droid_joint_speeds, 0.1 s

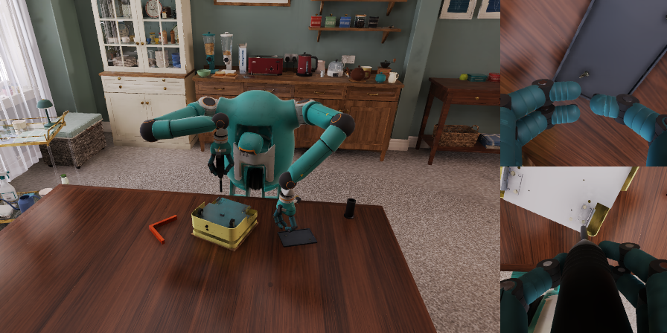R joints 79 56 -55 138 -84 100 3, 279 -133 234, -1 -2 -100, 8 -100 2, 21, tips 0 -19 146, 12 22 146, -12 17 146. L joints 102 47 -119 104 92 -46 -64, 415 158 47, 0 0 -100, 73 68 0, 8, tips 0 14 129, 12 -11 131, -12 -10 131. Torso joints 485. Base. Camera 1551 108 922, -89 -8 -46, -9 100 1

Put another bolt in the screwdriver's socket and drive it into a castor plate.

[-0.01, 0.01, 0.00, 0.00, 0.00, 0.00, -0.01, 0.95, 0.000, 0.000, 0.000, 0.000, 0.000, 0.000, 0.000, 0.000, 0.000, 0.00, -0.01, 0.00, 0.00, 0.00, 0.00, 0.00, 1.00, 0.000, -0.045, -0.023, 0.000, 0.026, -0.012, 0.000, 0.029, -0.012, 0.000, 0.000, 0.000, 0.00]
